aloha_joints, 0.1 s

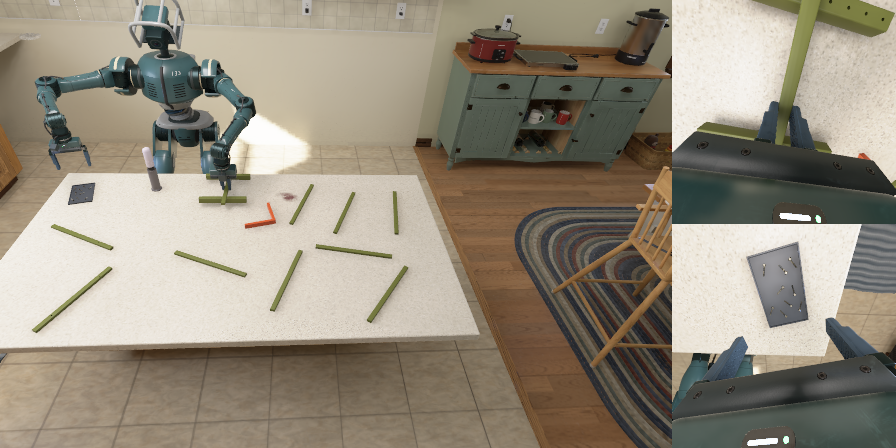R joints 93 58 -98 89 92 -84 16, 500 -344 132, 1 0 -100, 26 -97 0, 110. L joints 83 36 -98 57 95 -86 -159, 554 312 53, -17 0 -99, 0 100 0, 17. Torso joints 345. Base. Camera 2133 647 1150, -76 9 -64, 7 100 5
[1.448, 0.636, -1.705, 0.999, 1.656, -1.504, -2.779, 0.16, 1.627, 1.009, -1.714, 1.551, 1.601, -1.474, 0.274, 1.00, 0.345, 0.000, 0.000, 0.000]

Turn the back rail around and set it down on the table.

[1.424, 0.622, -1.702, 0.974, 1.650, -1.490, -2.787, 0.00, 1.627, 1.010, -1.714, 1.553, 1.601, -1.474, 0.274, 1.00, 0.345, 0.000, 0.000, 0.000]
